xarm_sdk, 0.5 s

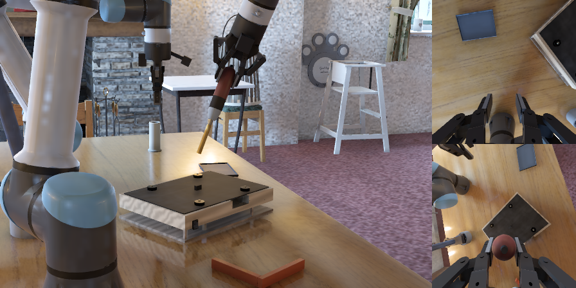R 463 -3 346, -26 33 -90, 90 -24 -35, 33. L 370 329 252, -1 -1 -100, -26 -97 1, 40. Camera -56 -1439 525, 32 92 -22, 95 -32 2
right.set_servo_cartesian([463.4, -2.7, 345.8, -158.7, -13.8, 69.7])
right.set_gripper_position(324)
left.set_servo_cartesian([370.4, 328.5, 252.2, 179.4, 0.2, -15.1])
left.set_gripper_position(403)

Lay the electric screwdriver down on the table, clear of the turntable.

right.set_servo_cartesian([488.4, -78.2, 328.7, -150.7, 3.8, 59.7])
right.set_gripper_position(227)
left.set_servo_cartesian([370.4, 328.6, 252.2, 179.4, 0.2, -15.1])
